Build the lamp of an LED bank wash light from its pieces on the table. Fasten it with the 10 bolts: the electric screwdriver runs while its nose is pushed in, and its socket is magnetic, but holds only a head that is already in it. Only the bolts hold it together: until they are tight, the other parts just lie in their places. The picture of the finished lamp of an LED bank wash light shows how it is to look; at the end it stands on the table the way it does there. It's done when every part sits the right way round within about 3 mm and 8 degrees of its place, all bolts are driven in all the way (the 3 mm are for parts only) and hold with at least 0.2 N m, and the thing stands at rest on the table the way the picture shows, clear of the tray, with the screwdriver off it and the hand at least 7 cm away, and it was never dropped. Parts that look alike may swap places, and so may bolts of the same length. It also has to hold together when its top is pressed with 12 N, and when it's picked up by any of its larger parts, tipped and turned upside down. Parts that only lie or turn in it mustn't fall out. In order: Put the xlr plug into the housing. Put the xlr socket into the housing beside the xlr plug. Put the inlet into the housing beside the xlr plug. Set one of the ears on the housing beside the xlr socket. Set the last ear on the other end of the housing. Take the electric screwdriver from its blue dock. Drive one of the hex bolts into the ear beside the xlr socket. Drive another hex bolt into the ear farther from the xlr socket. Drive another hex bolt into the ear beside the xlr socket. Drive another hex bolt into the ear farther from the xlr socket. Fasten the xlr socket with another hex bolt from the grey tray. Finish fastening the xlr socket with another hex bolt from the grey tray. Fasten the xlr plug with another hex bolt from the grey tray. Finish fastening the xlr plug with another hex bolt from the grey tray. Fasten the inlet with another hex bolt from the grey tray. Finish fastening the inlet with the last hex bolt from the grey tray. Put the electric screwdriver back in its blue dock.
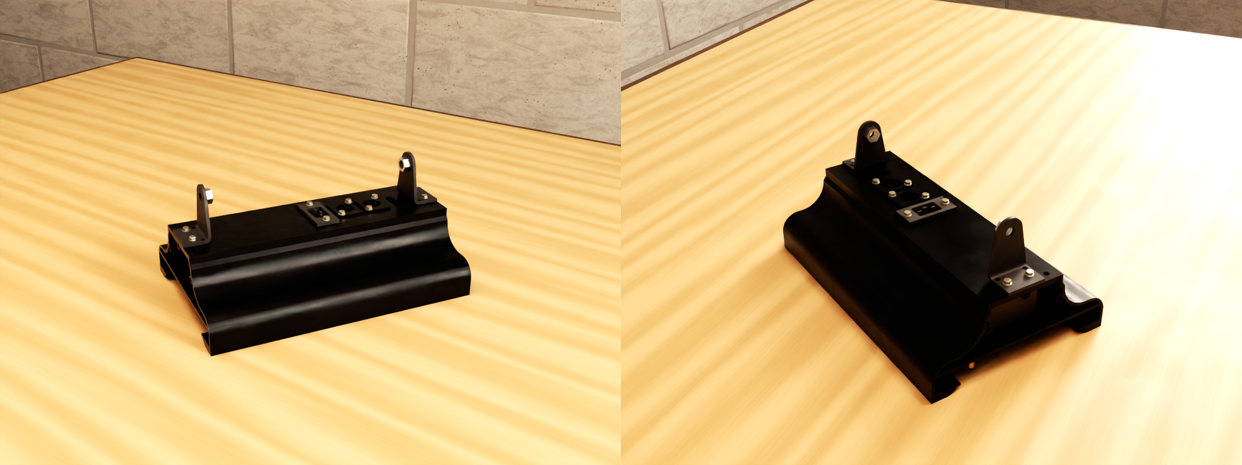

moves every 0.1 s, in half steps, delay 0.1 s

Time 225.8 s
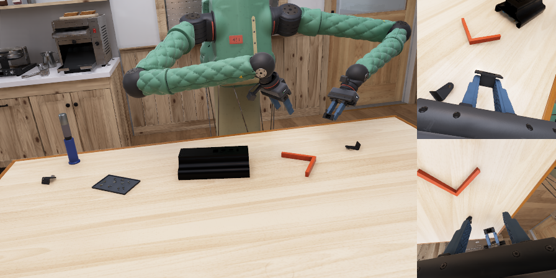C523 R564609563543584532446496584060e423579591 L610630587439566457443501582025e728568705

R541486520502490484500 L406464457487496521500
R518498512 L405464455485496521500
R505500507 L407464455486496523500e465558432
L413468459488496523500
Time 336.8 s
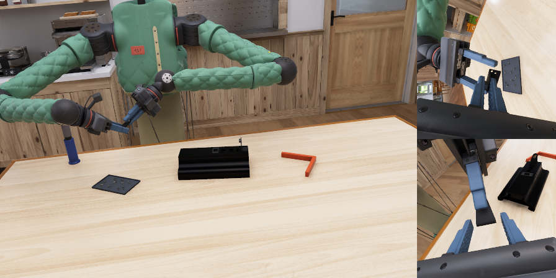C523 R415612551568553551560501420054e275590598 L414608553431553450541585534009e572585622

R497492499
R491488495
R480480489e500488496
R471472482
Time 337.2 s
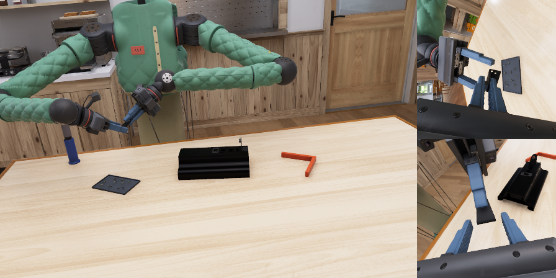C523 R413610550568553551560501420054e275590598 L414608553431553450541585534009e572585622

R467472479496498502500
R468476481493498503500
R477484486485494506500 L506496504
R485496495475490513500 L512492508502498499500
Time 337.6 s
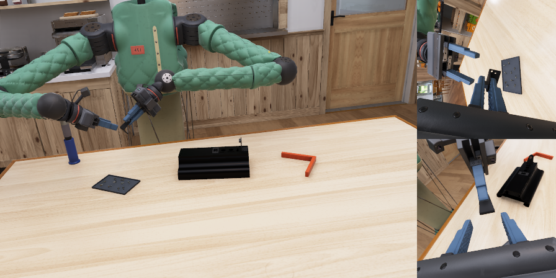C523 R406605545567556550560499420054e272586599 L414608553431553450541585534009e572585622

R493506505468486516500 L524492511512492502500e512486508
R494508507464484517500 L533494512522486506500
R493512509465482519500 L540502507535476507500
R493512509466480521500 L541512500546468507500
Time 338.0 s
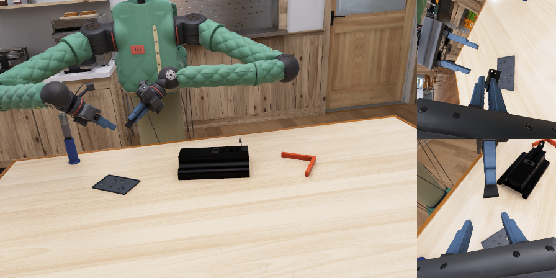C523 R404608546554574541570488429054e272580598 L420607555434558452536581547009e575583624

R494512507467480520500e513476479 L540514498549464508500e502494499
R494512507468478522500 L542516497549462508500
R494510507468478522500 L542514497548460506500
R495508509471478523500 L543514499545458505500
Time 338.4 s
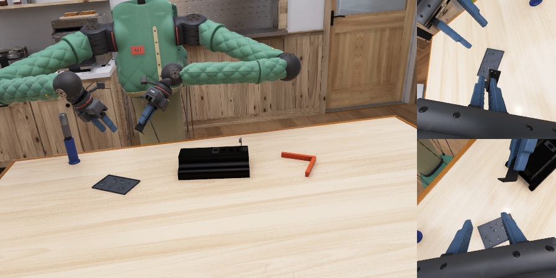C523 R402611547535589528582484445054e273575595 L429611554443571458514558580009e577582626

R493508509472478525500 L543512499542454502500
R492506508472476525500 L542512497541454500500
R492506508474476526500 L540514498541452500500e493494490
R494506507478478525500 L541512500539452499500
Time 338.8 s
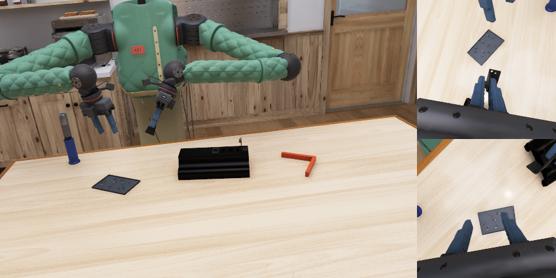C523 R400614549515598511593491464054e276570591 L438614552455583466482528594009e577582626

R495504504483482520500 L543512499538450497500
R498502505488486514500 L541514500535448496500
R497500503492492508500 L540514498532448493500
R499498503497498503500 L540512498529446492500
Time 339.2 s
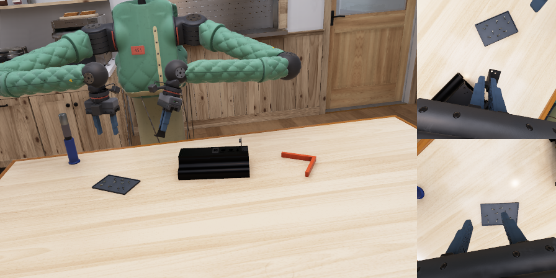C523 R399616549501600501597500476054e279567588 L447618551468592476446503584009e576580625

L540512498529444492500
L539512499527444491500
L540510498525444487500e487494486
L539508501522446486500
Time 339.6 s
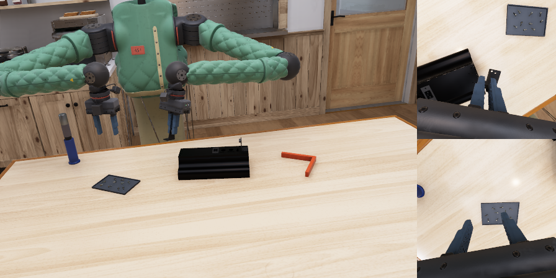C523 R399616549500600500597500476054e280567588 L457622550483597486416493553009e575580623

L541510500520444485500
L539514499518446486500
L532516499512456488500
L520520502507472491500
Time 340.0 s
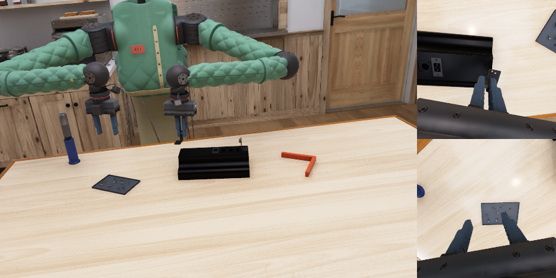C523 R399616549500600500597500476054e279567588 L466625549496600496401497514009e574579621

L512520502504486494500
L503516503
L501510502500498500500
hold
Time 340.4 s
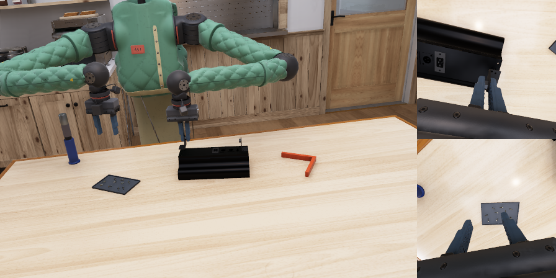C523 R399616549500600500597500476054e279567588 L468630549500600499400500505009e573581621

hold
L499496503
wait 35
L501504502
L501514502
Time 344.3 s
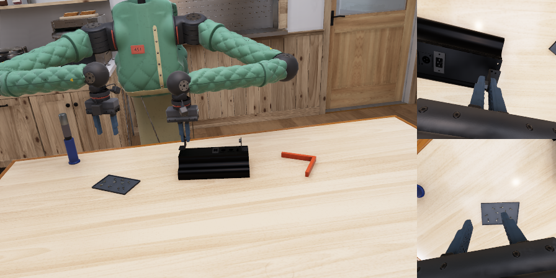C523 R399616549500600500597500476054e279567588 L468630549500600499400500504009e573581621

L499516503
L499512503
L498506501
L500502500499498503500
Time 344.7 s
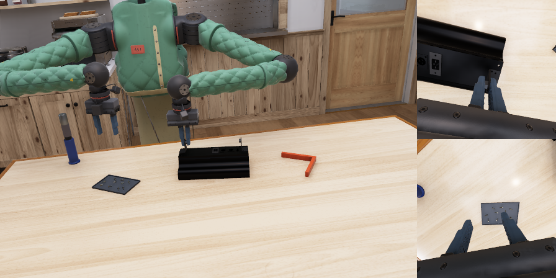C523 R399616549500600500597500476054e279567588 L468634549500600499400500504009e573582622

L500500500
L501500502500500500500
hold
L503498503
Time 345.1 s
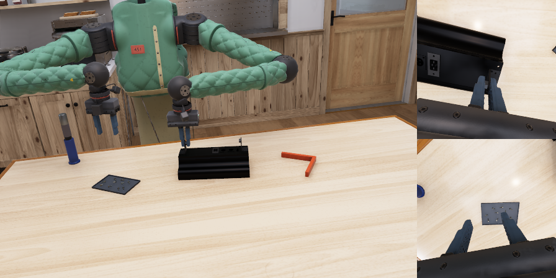C523 R399616549500600500597500476054e279567588 L468634549499600499400499504009e573583622

L502498506
L500498506
L500498504
L499498503
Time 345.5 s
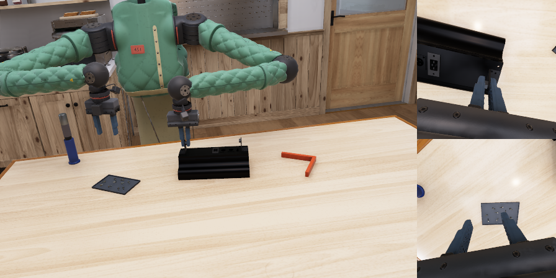C523 R399616549500600500597500476054e279567588 L468634549499600498400499504009e573583622

hold
L501500502
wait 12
L501502502500500500518
hold
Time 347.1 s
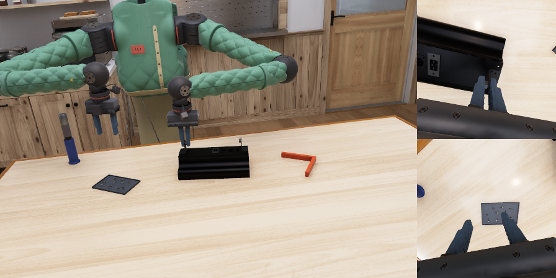C523 R399616549500600500597500476054e279567588 L468634549499600499400499504009e573583622

hold
hold
hold
hold
hold
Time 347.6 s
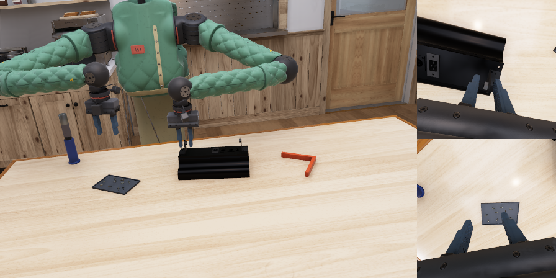C523 R399616549500600500597500476054e279567588 L468635549499600499400499504027e573583622

hold
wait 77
R492498501500506500500 L501492502
R478498500500516500500 L501484502
R456498499500534500500 L502472504
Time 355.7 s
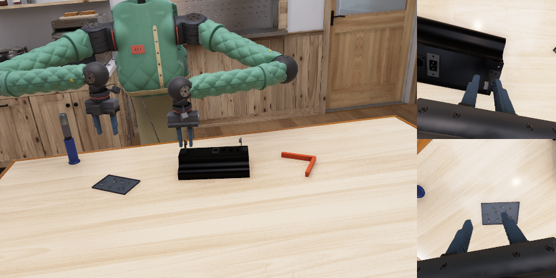C523 R399616549500600500597500475054e279567588 L468635548499600499400499504027e573583622

R429498495500554500500 L502460504
R409498491500568500500 L495450504500504500500e496478484
R402496489500574500500e439494552 L483448507499512498500
R398496489500576500500 L467446510499526498500
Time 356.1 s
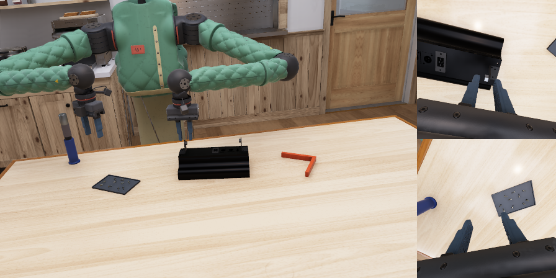C523 R385616547500600500580500440054e268567597 L468627549499600499400499505027e573579621

R396496490498578501500 L445444514500542500500
R397500492501578502500 L426450520500554500500
R400500490500576500500 L419460524500560500500
R402500489500576500500e457488553 L416468522500562500525
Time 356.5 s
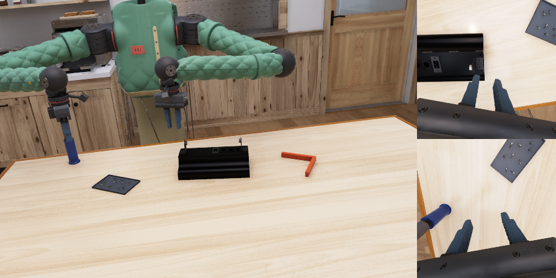C523 R362616544500600500533500406054e254564611 L456616552499600498406500534027e567574613

R403498491501578502500 L412474524500562500500
R405496492501576502500 L411476525500562500500
R403496491498576501500 L411478525500562500500
R401496492498578501500 L407478526500562500500
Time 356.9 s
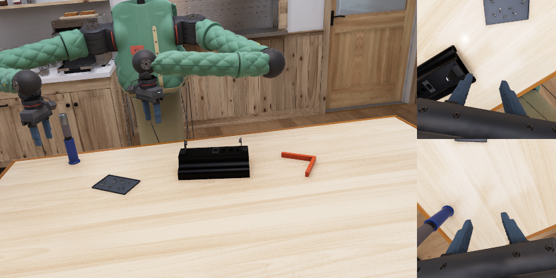C523 R340616541500600501476501403054e244561624 L436610557499600499432500573052e555572602

R399498493500578500500 L408478528500562500500
R400496490500576500500 L410478527501562502500
R405494490501574502500 L411476527501562502500
R407494490501576502500e485486530 L411476527500562500500
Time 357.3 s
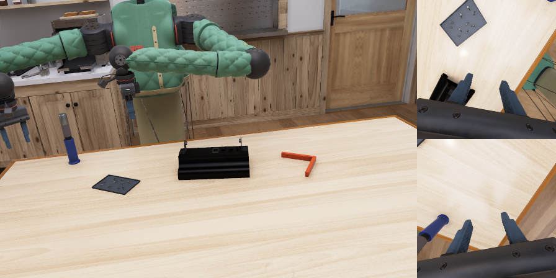C523 R317616538501600500425501434054e236558637 L415606563499600500474500596052e538569592

R405496490498576501500 L411478527500562500500
R405496490498574501500 L411478527500560500500
R403496491500574500500 L410478527500562500500
R414494493500564500500 L411480527500562500500
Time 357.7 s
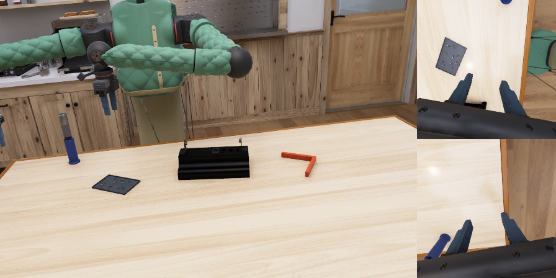C523 R295616535500600500401500486054e232555647 L395601569500600500521500598052e520564584

R439496495501548502500 L412482528501562502500
R469494498501528502500 L412482528501562502500
R489494500498512501500 L410478527499564503500
L410478527498562501500
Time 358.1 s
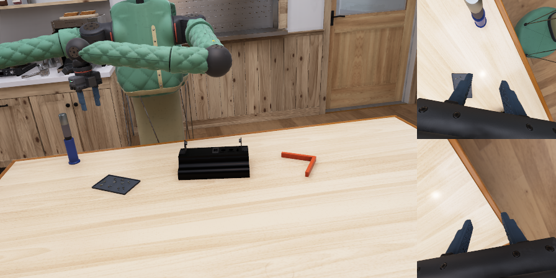C523 R280616534500600501403500523054e230554651 L376598576500600501564499577052e501560579

L412482528500560500500
L416492527500558500500
L422506522501554502500
L434518519501548502500e426516501
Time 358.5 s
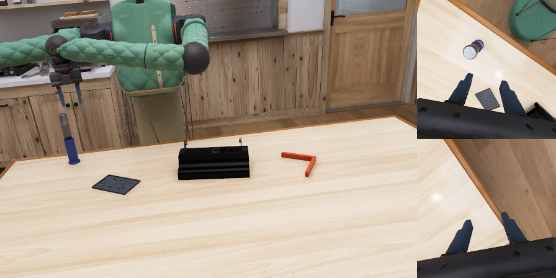C523 R280616534500600500403500524054e230553651 L357595581500600501591499541052e482556576

Re505506487 L454526515498534501500
L472528510498520501500e465522504
L490520507
L500518506
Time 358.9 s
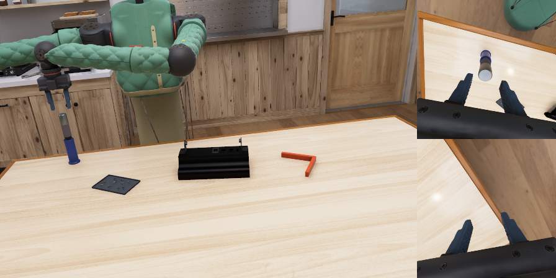C523 R280616533500600500403500524054e230553651 L345600584500600501599499514052e471558577

hold
hold
hold
hold
hold
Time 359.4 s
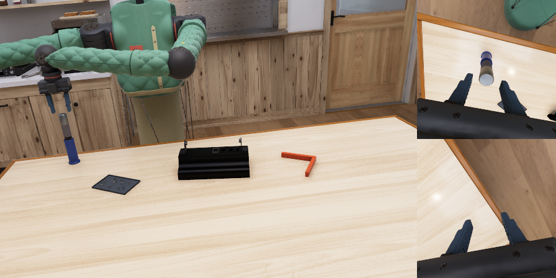C523 R280616534500600500403500524054e230554651 L345603584500600501599500514052e470560577

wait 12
L502504504
L502512504
L501526502
L501540502
